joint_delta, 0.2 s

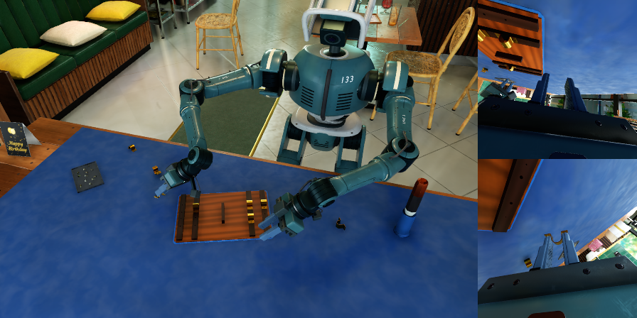R joints 89 51 -101 83 -131 93 -33, 558 -461 827, 18 -68 -71, 88 -21 42, 19. L joints 79 7 -76 52 -83 52 147, 639 -84 855, 25 -67 -70, 94 35 0, 30. Torso joints 269. Base. Camera 1258 72 1663, -72 -26 -64, -32 95 -3

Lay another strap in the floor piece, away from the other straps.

R511427481460517497348497 L500500500501500500501500
